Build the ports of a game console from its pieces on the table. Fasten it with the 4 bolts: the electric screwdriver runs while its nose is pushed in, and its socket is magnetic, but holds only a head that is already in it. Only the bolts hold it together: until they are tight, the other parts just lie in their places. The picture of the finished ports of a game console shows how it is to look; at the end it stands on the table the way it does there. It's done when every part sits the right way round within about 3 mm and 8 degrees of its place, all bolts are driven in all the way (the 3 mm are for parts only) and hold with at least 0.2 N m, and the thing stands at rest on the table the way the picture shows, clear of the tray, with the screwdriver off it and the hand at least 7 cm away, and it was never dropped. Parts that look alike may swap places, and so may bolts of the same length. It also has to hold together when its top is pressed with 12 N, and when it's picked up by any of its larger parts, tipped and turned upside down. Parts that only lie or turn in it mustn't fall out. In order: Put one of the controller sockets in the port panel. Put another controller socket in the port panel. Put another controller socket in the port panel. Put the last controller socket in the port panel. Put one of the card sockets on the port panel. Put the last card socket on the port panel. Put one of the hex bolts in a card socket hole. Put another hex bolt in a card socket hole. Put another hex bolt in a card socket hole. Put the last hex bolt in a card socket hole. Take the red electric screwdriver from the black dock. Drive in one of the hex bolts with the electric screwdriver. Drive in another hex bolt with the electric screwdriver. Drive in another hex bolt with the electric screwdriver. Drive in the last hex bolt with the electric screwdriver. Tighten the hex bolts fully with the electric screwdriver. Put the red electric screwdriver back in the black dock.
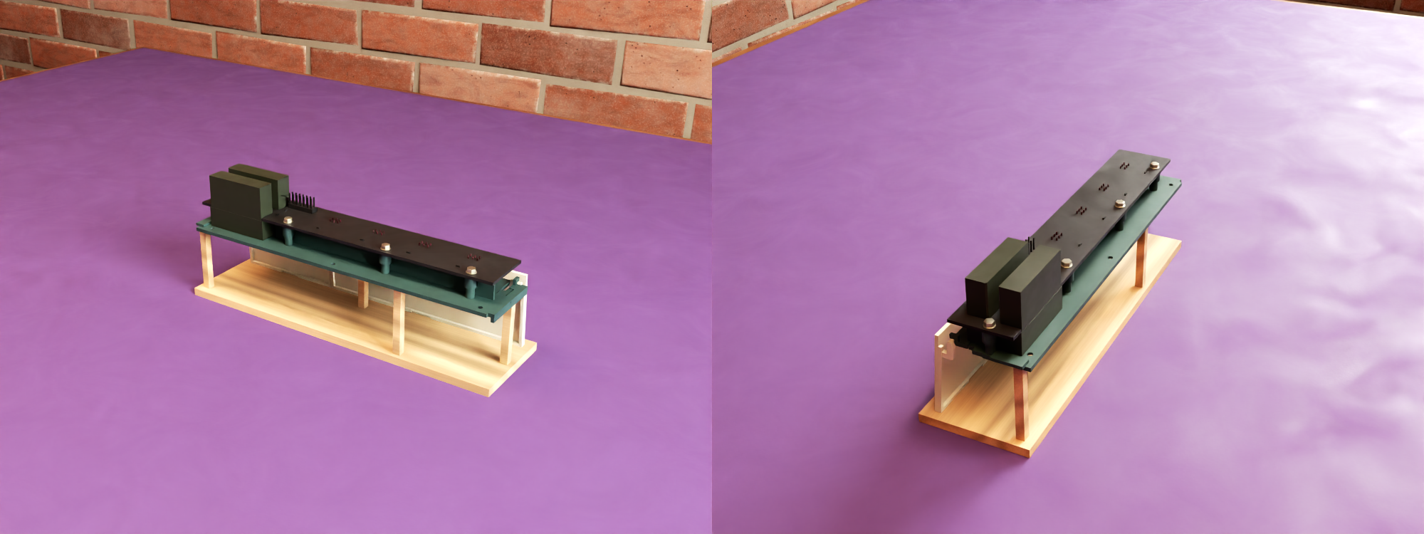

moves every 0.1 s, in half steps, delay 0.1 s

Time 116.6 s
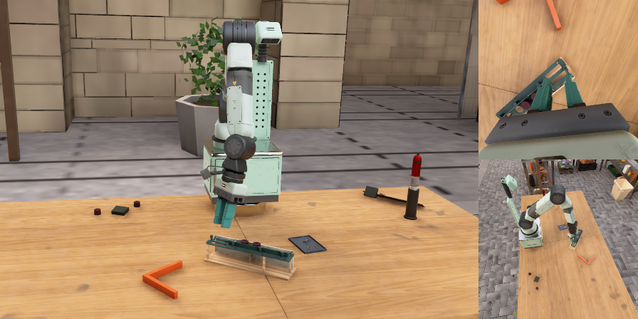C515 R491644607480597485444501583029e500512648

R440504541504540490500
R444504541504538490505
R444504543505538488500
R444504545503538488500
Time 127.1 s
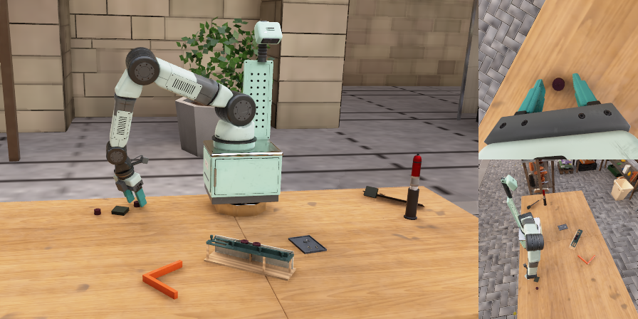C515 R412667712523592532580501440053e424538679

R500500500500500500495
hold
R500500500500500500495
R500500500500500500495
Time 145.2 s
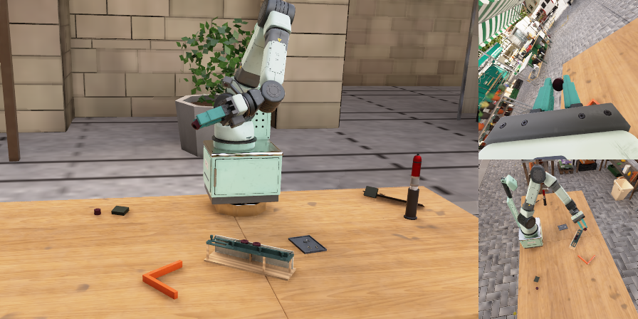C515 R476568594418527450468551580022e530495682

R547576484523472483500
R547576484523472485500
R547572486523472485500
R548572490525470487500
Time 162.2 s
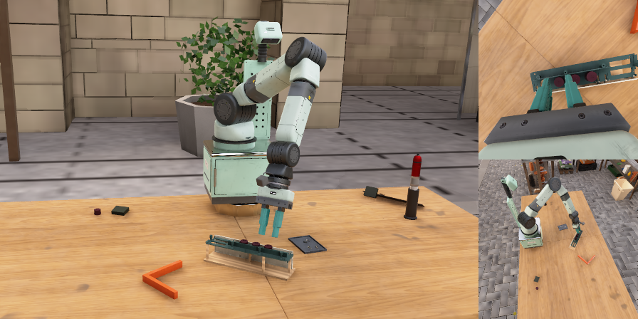C515 R526644591483592464409500542028e553526658

R439496513508518496500
R419498518510524494500
R401498523512530493500
R393498529514532491500
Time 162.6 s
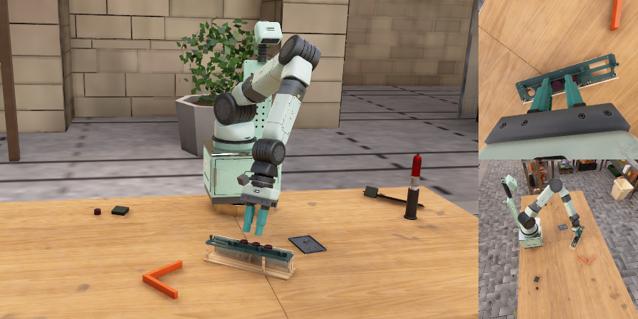C515 R509644594483595474418501557028e546524653

R392498537515532489513
R396502539513532489500
R396506541513532489514
R400508541511532488500
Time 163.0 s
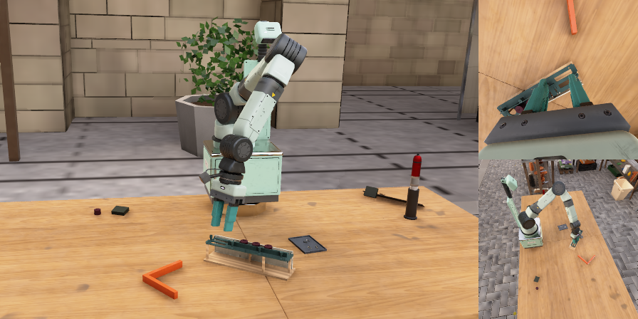C515 R491644601485598485431501572045e537524648

R398508547511532488500
R402508550511532486500
R406506548509532486500
R406508548507532486500
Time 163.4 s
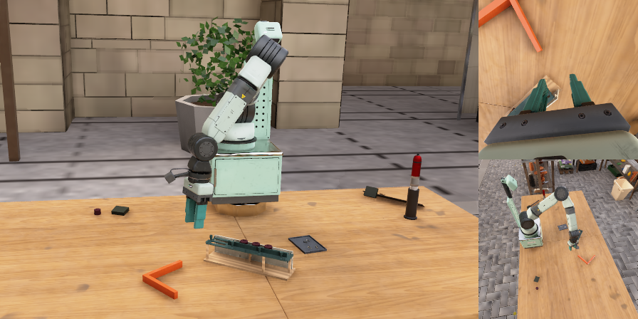C515 R468646612493600496451500587044e518525640

R405512554507530486500
R405512558507530484500
R411508556507530484500
R409508560505532484500
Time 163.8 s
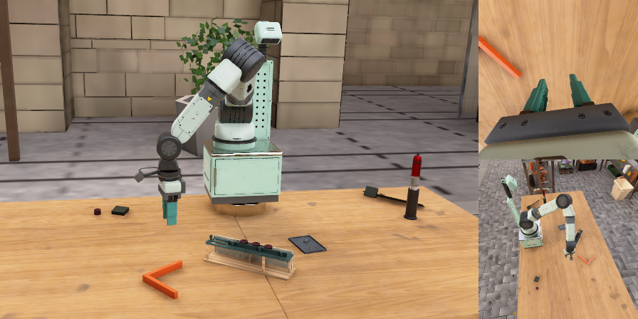C515 R451648622502600500469501595044e505528636

R413512562503532484500
R415512566503530486500
R419514570503530486500
R423514569501532484500
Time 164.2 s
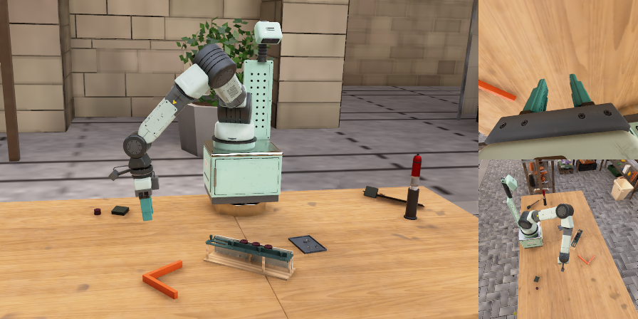C515 R433650635513599501491500600044e484532635

R427512561501532484500
R425510563499530484500
R425512569499530484500
R425514573497532484500
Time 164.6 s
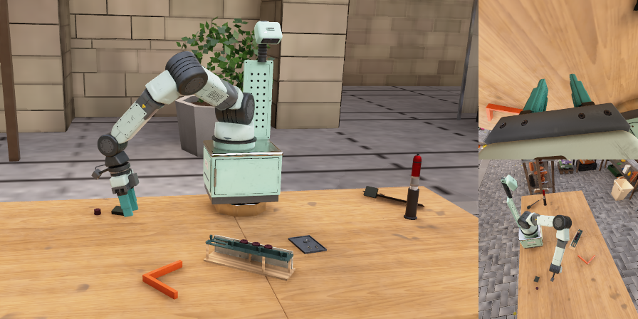C515 R415653650526596496516500599044e458540640

R427516571497532486500
R429518573495532486500
R430520575495530486500
R436520575493530486500
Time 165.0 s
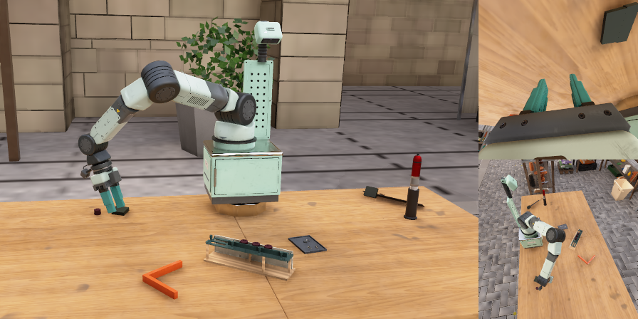C515 R400656665534593486538500593044e438549652

R440522577493532486500
R444524576493532486500
R453524564493526488500
R462520552494520492500
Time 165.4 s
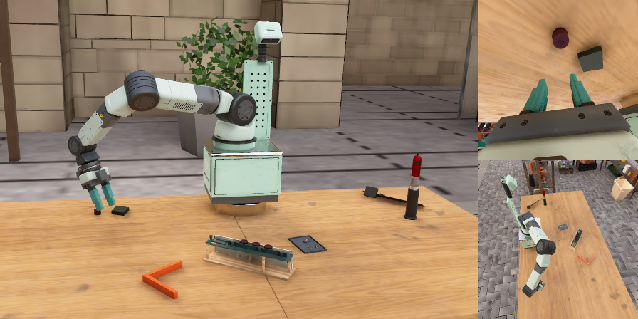C515 R390660679539589475555500584044e426556663

R472514535496514496500
R485506517498508498500
R494502508
R498500500
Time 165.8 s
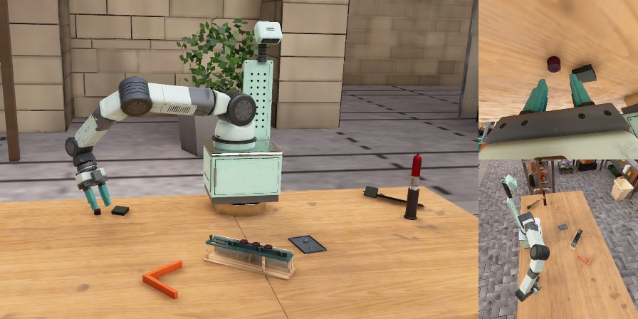C515 R386663685540586469562500578044e419562673

hold
hold
hold
R500500500
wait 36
R500500500502502502500
R498500502504504504503
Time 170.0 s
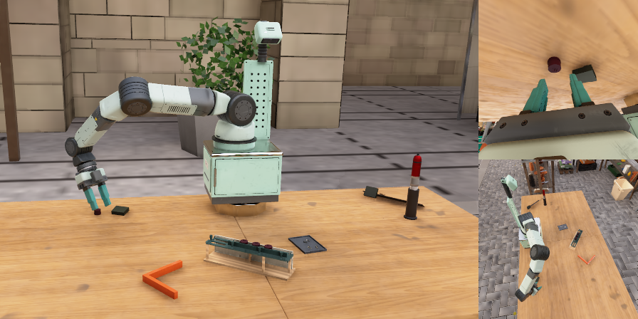C515 R385663685539587469562500578044e419562673

R496498502508508510500
R492500504513510515496
R492500504519514519495
R490500504523518523500
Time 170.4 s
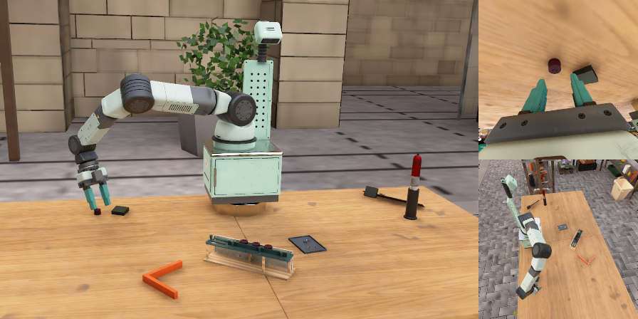C515 R384663686531591473567500575047e421559670

R492500506525520525495
R492500506527520525500e545490444
R492498506527518523500
R490498506529518523500
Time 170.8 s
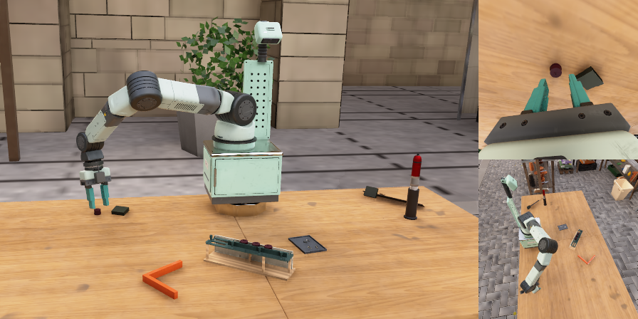C515 R382663687511599487577500564042e429555660

R490498510529520521500
R494498508529520521503
R494496508531520519500
R494496506531518517500
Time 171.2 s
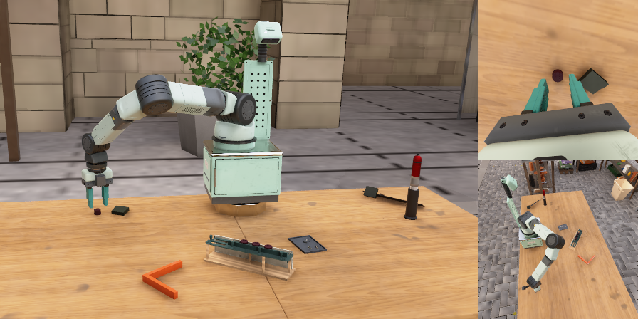C515 R381662689495600507585500553043e438557649

R496498506529518517495
R498502506529516515500
R496506506525514513500
R496512504520510509500
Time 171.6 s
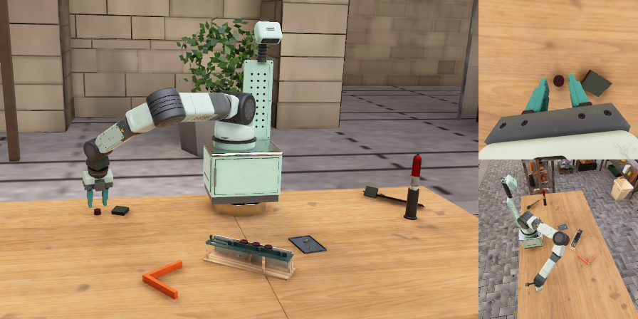C515 R380662690487595529591500542040e449565639

R498518504512508505500
R500522502506504502500
R500520500
R500514500
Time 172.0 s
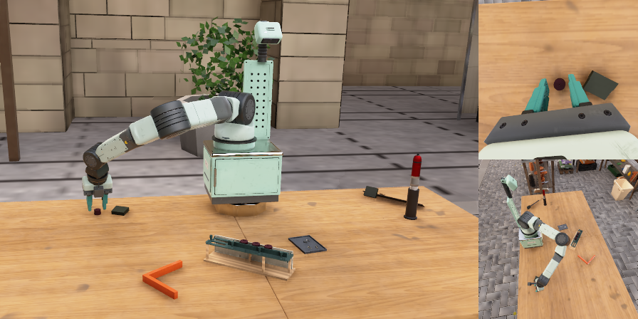C515 R379666690485592537593500537040e452573636

R500508500
hold
hold
R500498500500500500495
hold
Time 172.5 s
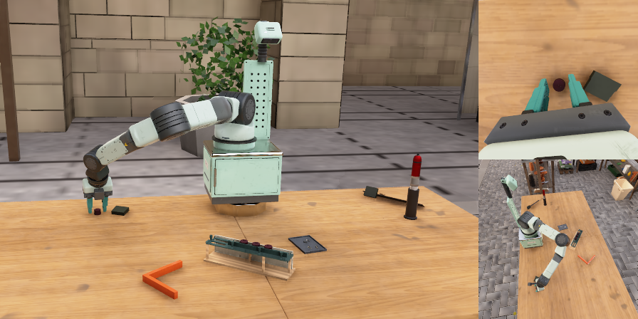C515 R379667690485592537593500538040e452574636

hold
R500500500500500500495
hold
R500500500500500500495
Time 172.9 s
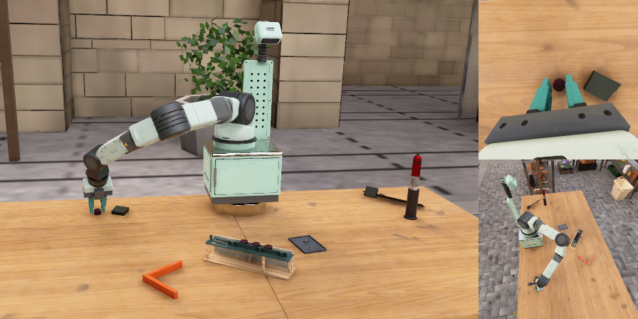C515 R379667690485592537593500538030e452574636

hold
R500500500500500500495
hold
R500500500500500500495
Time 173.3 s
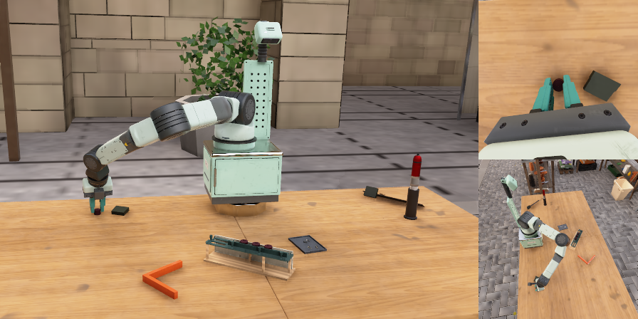C515 R380667690485592537593500538023e452574636

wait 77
R500498500
R500492498
R500482498
R500470500
R502456502502498504500
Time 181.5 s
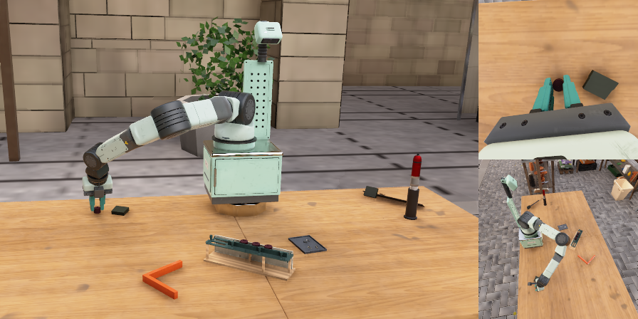C515 R379664690485592537593500538023e453573636

R502440502504498508500
R504422500507496514500
R506404498509494522500
R508396496511492529500
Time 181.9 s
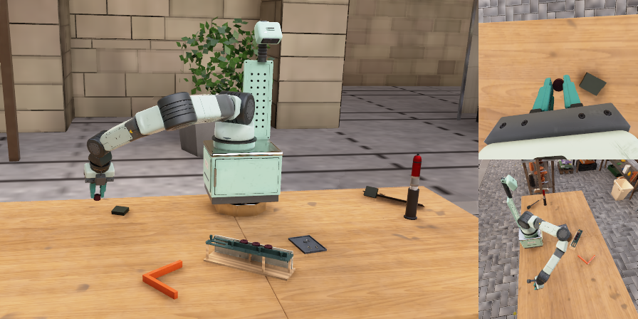C515 R380648690475588540591508541023e461563632

R506390494513490533500
R506390494515490533500
R506388496512490535500e585472482
R506388496512490537500
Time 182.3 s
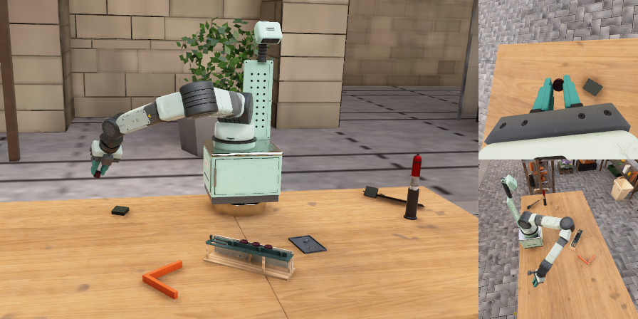C515 R382628689455578544585522547023e474556629

R504392494512490537500
R502390490510490537500
R502392490510490537500
R502396490510490537500
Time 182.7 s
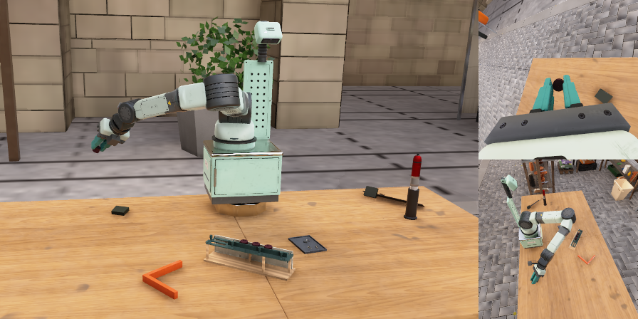C515 R382606688434560545573540555023e490550627

R504406492508490534500e553454514
R506412496506492534500e550488504
R508410498506492536500
R508408494506490536500
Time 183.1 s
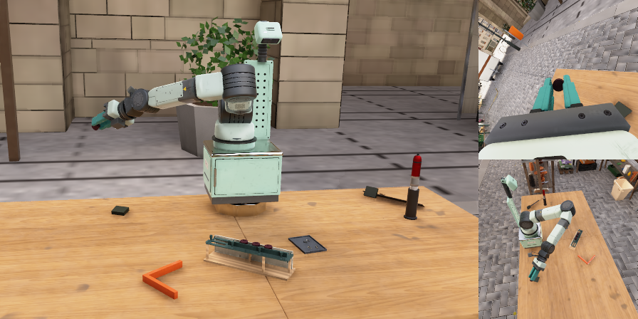C515 R384584687417536542556554563023e505548627

R509406488506488538500
R509402488506490540500
R513404487504490540500
R515406489504488538500e494610498
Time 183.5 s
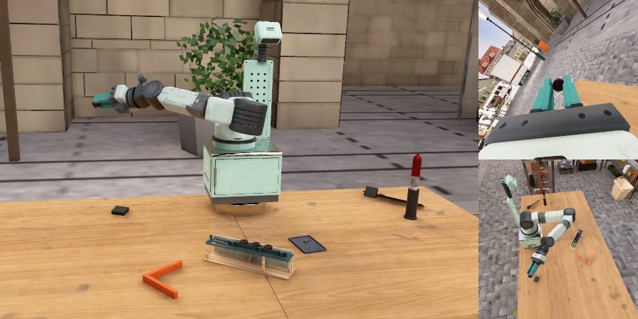C515 R386566685408514538538563568023e510567624

R516408491504488538500
R516410493502490540500
R518414493500490540500e464588508
R518414493500490540500
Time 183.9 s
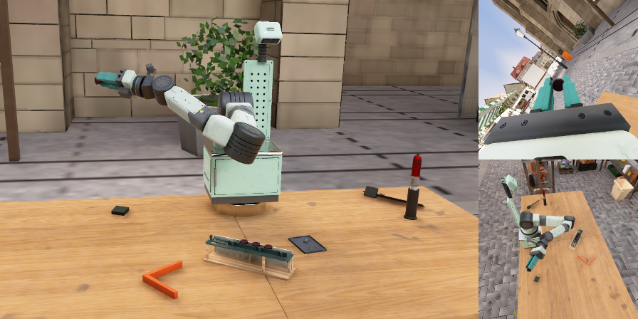C515 R390545683406484529511569571023e506590624

R516412493500488538500e453552510
R514412493500488538500e458528506
R516414493498490538500e462518504
R520416493498490540500e462516506
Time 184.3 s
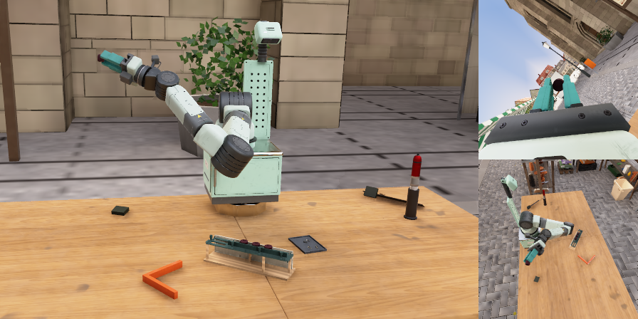C515 R393527681411460522486569571023e497597625

R518420493496490540500e458514506
R518424493496490540500e456514508
R518428493496490540500e454514508
R520430493494490540500e453512510
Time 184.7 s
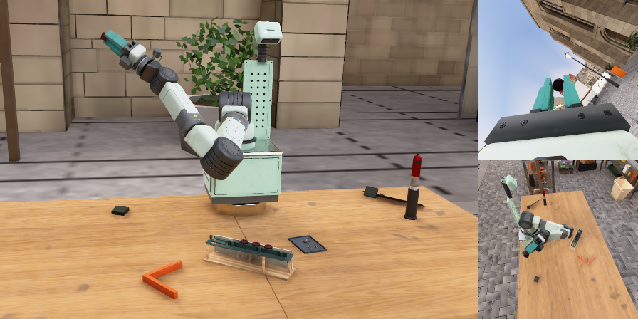C515 R397513679422439518465565568023e491599626

R518434493494490538500e449512512
R516438493494490536500e445512514
R518444495492490534500e447514516
R516454495493492528500e457512514
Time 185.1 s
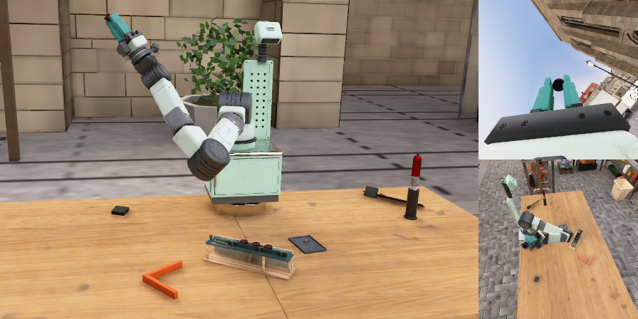C515 R401499678440422516445556562023e482601628

R512468497497494522500e467508511
R508480498499496514500
hold
hold
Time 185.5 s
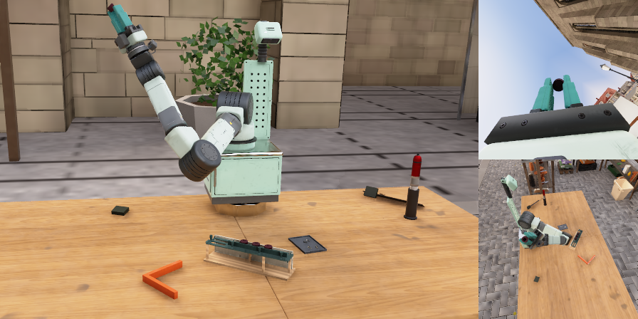C515 R403493677450415516435549558023e475602630

hold
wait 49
R498504498498500500500
R494514492498500496500e522494491
R487528485499500488500e549484482
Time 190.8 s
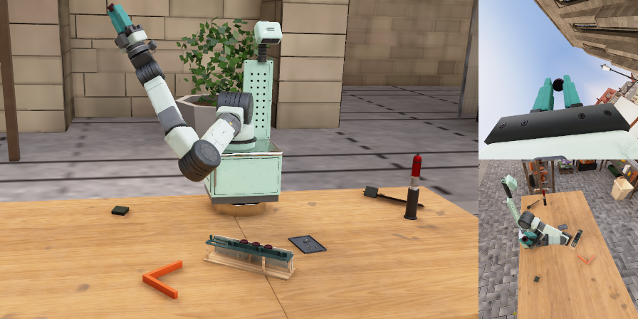C515 R403494677450415516435549558023e475603630

R479548477499498480500e573474475
R475570469497498472500e595470476
R478592459496496466500
R480602457496496464500
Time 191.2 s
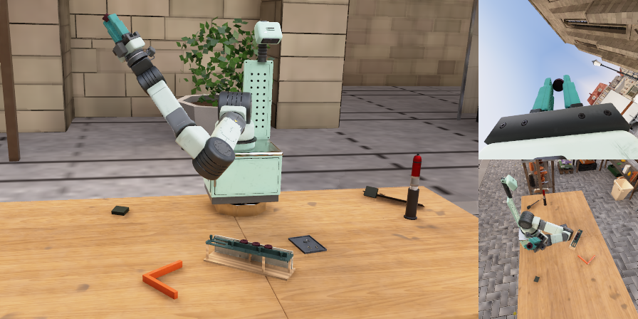C515 R399503673439422516441558557023e488599626

R482608453494496464500
R486608455490496465500
R494608456487496467500
R500610456487496469500
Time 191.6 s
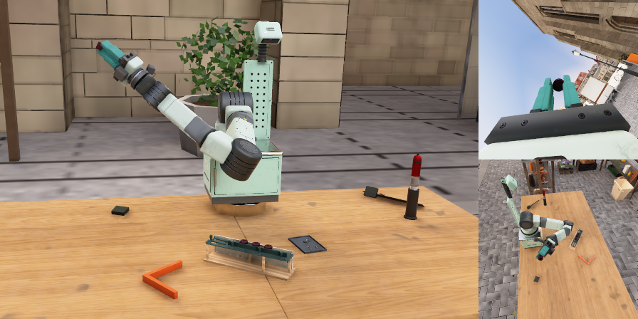C515 R396525663422440518456573552023e508599626

R506606456485496471500
R512604455483496471500
R520602451481496473500
R526602451481498475500
